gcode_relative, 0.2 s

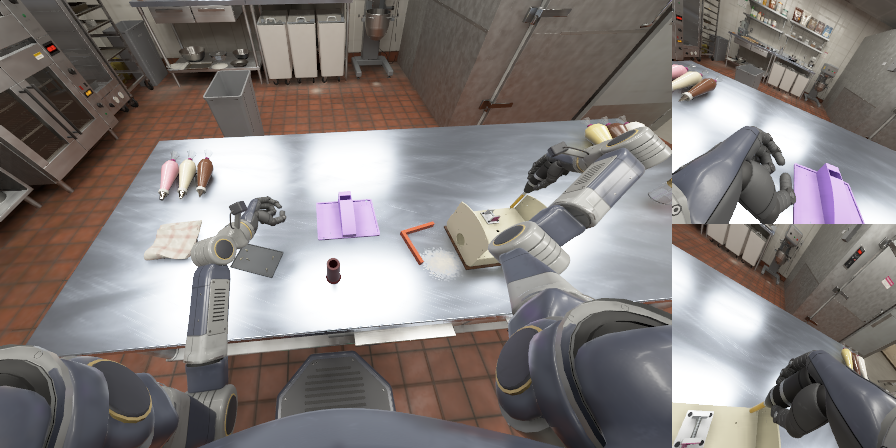R 564 -645 207, 6 -2 -100, 94 -33 7, 26, tips 14 27 124, 24 68 125, 7 69 125, -10 43 56, -22 42 51. L 544 116 164, 37 -78 -50, -90 -43 0, 3, tips 17 -34 106, 18 -60 108, 6 -43 74, -10 -40 66, -22 -39 59. Base. Camera 107 -7 674, 59 -4 -80, -7 -100 0

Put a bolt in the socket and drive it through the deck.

T1 G91 G1 X0.0 Y0.0 Z0.0 A0.0 B0.0 C0.0 S12.0
T2 G91 G1 X0.0 Y0.0 Z0.0 A0.0 B0.0 C0.0 S3.2
